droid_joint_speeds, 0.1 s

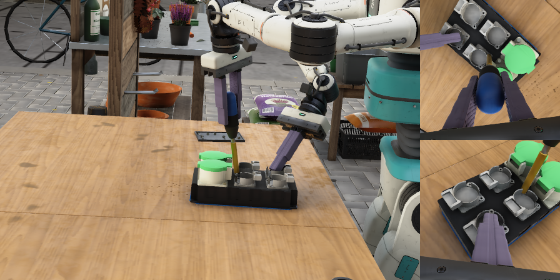R joints 83 6 -128 117 9 -54 -82, 349 118 827, 42 57 -70, 80 -60 0, 0. L joints 82 40 -80 93 94 -92 18, 470 161 959, -10 -15 -98, 57 80 -18, 36. Torso joints 394. Base. Camera 337 1789 1363, 10 -96 -27, -99 -12 6

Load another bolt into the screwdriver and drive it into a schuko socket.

[0.00, -0.01, 0.00, -0.01, 0.01, 0.00, 0.00, 1.00, 0.00, 0.07, 0.00, 0.20, -0.09, 0.05, 0.12, 0.79, 0.000, 0.000, 0.000, 0.00]
